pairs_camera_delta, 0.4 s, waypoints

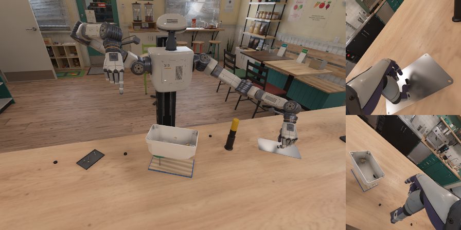R -223 -125 738, -3 84 54, 24 53 -81, 72, tips 15 -12 123, 15 105 124, 6 44 74, -10 40 66, -22 39 60. L 613 173 978, -2 84 55, 31 -51 80, 17, tips 17 -24 106, 17 -69 107, 6 -44 74, -10 -40 66, -21 -39 59. Base. Camera 687, 2 -84 -55

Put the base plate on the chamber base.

R: position x=+0 y=+0 z=+0 thumb thumb_x=+0 thumb_y=+0 thumb_z=+0 index index_x=+0 index_y=+0 index_z=+1 middle middle_x=+0 middle_y=+0 middle_z=+0 ring ring_x=+0 ring_y=+0 ring_z=+0 little little_x=+0 little_y=+0 little_z=+0 | L: position x=+1 y=+20 z=+15 rotation rx=-0.5 ry=+0.4 rz=+0.3 grip=-1 thumb thumb_x=+0 thumb_y=-1 thumb_z=+1 index index_x=+0 index_y=+1 index_z=+1 middle middle_x=+0 middle_y=+0 middle_z=+0 ring ring_x=+0 ring_y=+0 ring_z=+0 little little_x=+0 little_y=+0 little_z=+0
